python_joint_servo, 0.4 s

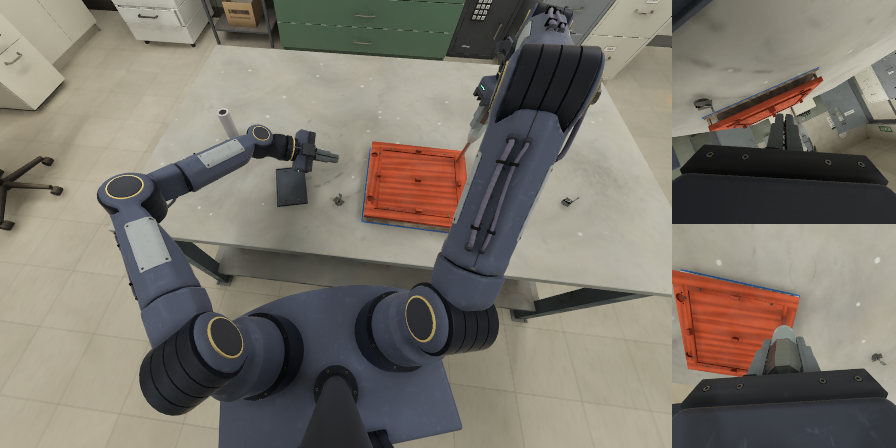R joints 3 40 -44 57 11 79 -37, 523 -488 201, 1 0 -100, -2 -100 0, 34. L joints 23 80 58 75 -18 41 66, 562 -88 87, -2 -91 -42, 83 -25 49, 2. Torso joints 455. Base. Camera 36 -10 689, 45 -7 -89, -16 -99 0
right.servo_j([0.053, 0.700, -0.770, 0.999, 0.192, 1.376, -0.641])
right.gripper.move(0.034)
left.servo_j([0.408, 1.404, 1.007, 1.309, -0.317, 0.719, 1.148])
left.gripper.move(0.002)
torso.move(0.455)
base.move(0.000, 0.000, 0.000)

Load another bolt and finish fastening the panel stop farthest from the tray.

right.servo_j([0.056, 0.703, -0.768, 0.999, 0.194, 1.375, -0.642])
right.gripper.move(0.001)
left.servo_j([0.438, 1.510, 1.047, 1.284, -0.121, 0.710, 1.370])
left.gripper.move(0.000)
torso.move(0.452)
